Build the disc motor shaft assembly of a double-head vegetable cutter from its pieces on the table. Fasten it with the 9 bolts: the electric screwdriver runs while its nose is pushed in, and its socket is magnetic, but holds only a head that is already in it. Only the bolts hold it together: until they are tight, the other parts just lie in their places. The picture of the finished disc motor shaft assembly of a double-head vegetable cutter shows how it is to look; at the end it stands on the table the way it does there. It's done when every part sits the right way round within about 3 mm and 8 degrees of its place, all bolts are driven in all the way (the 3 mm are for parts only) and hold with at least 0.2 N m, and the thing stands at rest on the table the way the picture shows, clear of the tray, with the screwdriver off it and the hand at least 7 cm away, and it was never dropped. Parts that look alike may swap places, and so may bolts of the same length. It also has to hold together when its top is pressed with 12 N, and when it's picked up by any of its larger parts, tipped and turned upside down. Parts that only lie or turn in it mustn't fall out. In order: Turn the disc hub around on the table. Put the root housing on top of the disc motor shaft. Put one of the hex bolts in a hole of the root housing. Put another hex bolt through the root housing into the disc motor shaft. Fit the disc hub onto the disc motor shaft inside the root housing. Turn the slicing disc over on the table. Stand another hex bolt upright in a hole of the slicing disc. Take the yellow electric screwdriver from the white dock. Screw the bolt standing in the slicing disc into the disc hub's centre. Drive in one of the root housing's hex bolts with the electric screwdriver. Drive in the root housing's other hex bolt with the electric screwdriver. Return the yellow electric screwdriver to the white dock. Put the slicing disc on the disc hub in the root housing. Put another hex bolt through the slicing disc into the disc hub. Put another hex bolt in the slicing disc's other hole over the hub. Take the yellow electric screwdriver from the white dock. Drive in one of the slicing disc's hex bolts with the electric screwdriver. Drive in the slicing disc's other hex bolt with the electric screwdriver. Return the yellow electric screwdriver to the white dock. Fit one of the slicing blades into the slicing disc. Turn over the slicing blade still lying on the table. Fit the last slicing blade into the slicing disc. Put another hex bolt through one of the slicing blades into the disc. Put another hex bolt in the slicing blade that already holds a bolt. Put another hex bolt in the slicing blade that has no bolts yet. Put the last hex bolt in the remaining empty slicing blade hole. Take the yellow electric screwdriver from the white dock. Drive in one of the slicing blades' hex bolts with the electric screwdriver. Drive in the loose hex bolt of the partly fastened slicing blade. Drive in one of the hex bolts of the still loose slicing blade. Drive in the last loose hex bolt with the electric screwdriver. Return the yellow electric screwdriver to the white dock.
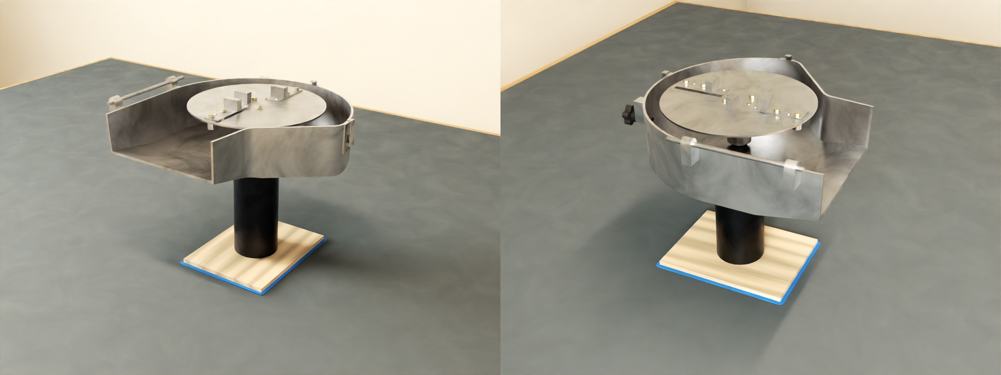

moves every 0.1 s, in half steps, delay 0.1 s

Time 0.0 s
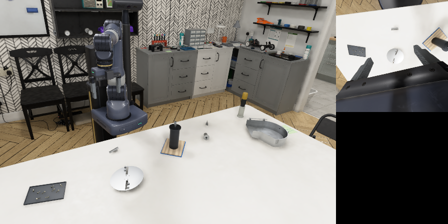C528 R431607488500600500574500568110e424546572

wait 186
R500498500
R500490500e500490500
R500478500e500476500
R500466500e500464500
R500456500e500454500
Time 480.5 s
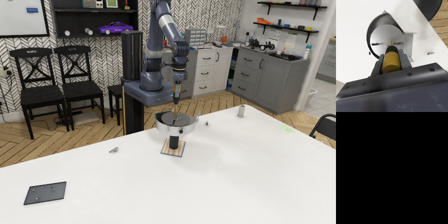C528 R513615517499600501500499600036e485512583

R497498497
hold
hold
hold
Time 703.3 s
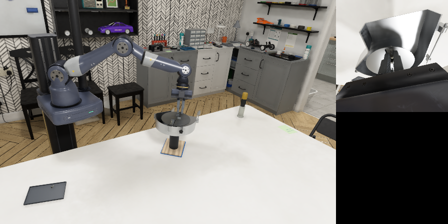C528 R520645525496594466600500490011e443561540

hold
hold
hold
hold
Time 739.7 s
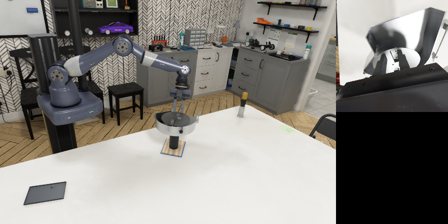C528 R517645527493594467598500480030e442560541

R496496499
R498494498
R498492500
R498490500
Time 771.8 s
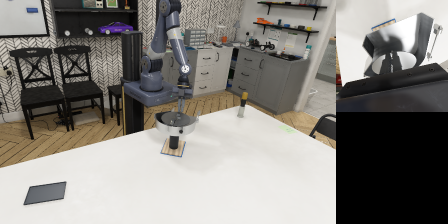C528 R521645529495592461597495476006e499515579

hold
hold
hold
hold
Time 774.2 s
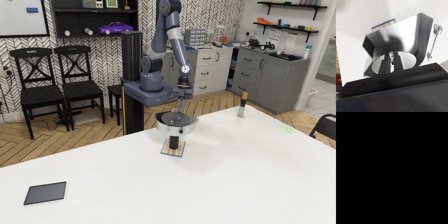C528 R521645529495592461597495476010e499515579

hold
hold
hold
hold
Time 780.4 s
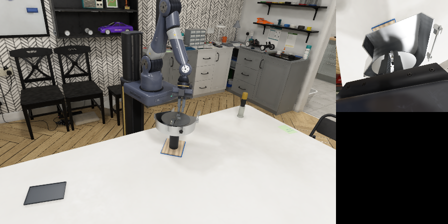C528 R521645529495592461597495476010e499515579

R498472500
R503460503500500500540
R512460510500496502540
R530464522502492502540
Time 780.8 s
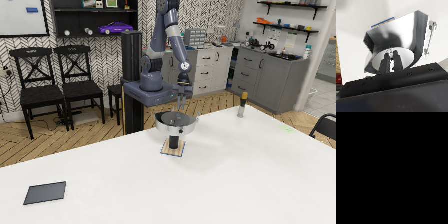C528 R521640529495592461597495476016e496513583

R552470540504488501500
R568478554505482503500
R579484560505478505500
R583488561507476505500
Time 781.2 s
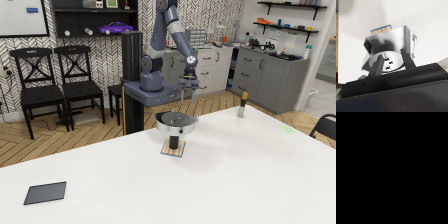C528 R532633537497593463599497485052e495511590

R585492559509474504500
R585494561509470504500
R585498559509468504500
R583500559509468504500
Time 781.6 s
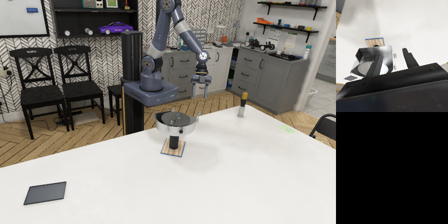C528 R551631551500595468600502505056e501512594

R583502559509466504500
R583502561509466504500
R584502563510464506500
R584504563510464506500
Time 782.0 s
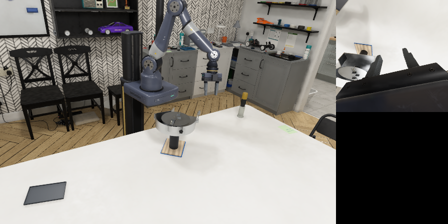C528 R569631564503596474595505530056e510515596

R581506560511464504500
R581506560511464504500
R580502562509464504500
R578502564509466504500
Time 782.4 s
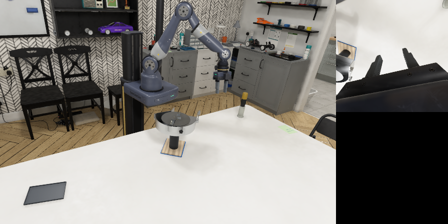C528 R588632578505598482583506555056e521521598

R580504562510466506500
R581504560510466506500
R580506562509468504500
R576508565509470502500
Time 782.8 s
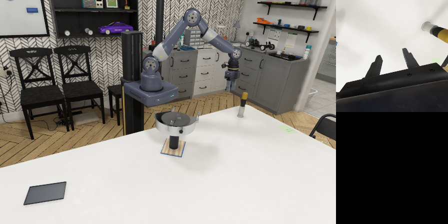C528 R606633592504599490566505575056e533529602

R576512565507472503500
R577516561507474503500
R577516561507476503500
R574518555507478503500
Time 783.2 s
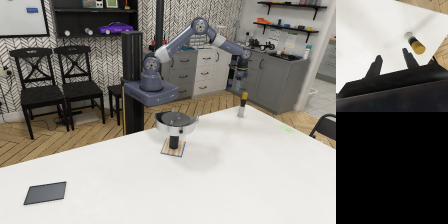C528 R623636606502600496548503588056e546541607

R564526549505482503500
R550536538504486501500
R530540524
R512530508502496500500
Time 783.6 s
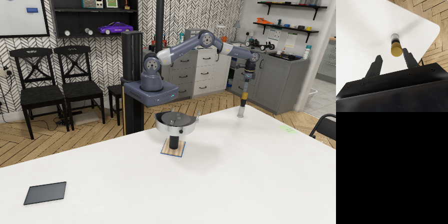C528 R638642617500600500535501594056e557560611

R502512502
hold
hold
hold
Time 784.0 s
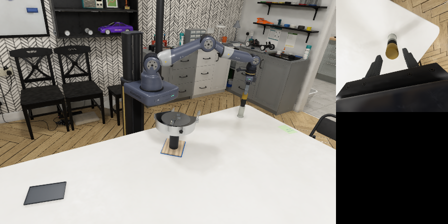C528 R640646618499600500533500594056e559564612

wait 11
R496502501
R496508501500500498500
R498516502
R500528502
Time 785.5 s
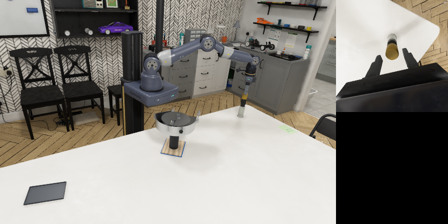C528 R640647618500600500533500594056e559564612

R500538500
R496540499
R496534499
R496530499
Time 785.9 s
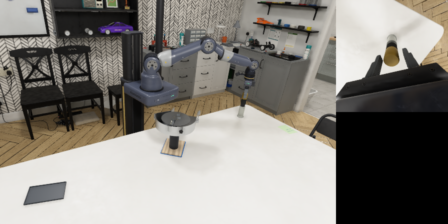C528 R640655618500600500533500594056e560568612

R498526498
R498520498
R498516498
R498508500
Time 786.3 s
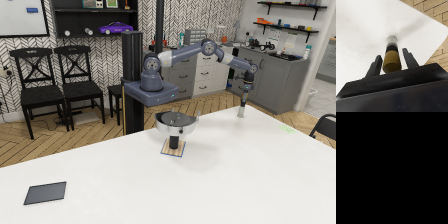C528 R640661618500600500533500594056e561571612

R498502500
hold
R498498500500500500460
R498498500500500500460
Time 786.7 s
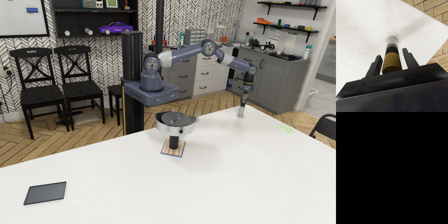C528 R640663618500600500533500594056e562572612

R498498500500500500460
R498498500500500500460
R498498500500500500464
hold
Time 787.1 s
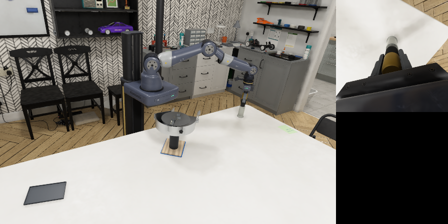C528 R640663618500600500533500594036e562572612

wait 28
R498490500
R498472500
R498448500
R498422498
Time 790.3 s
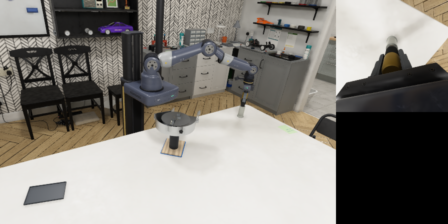C528 R640661618500600500533500594036e561571612

R498410498
R496406499
R488410494
R474418485
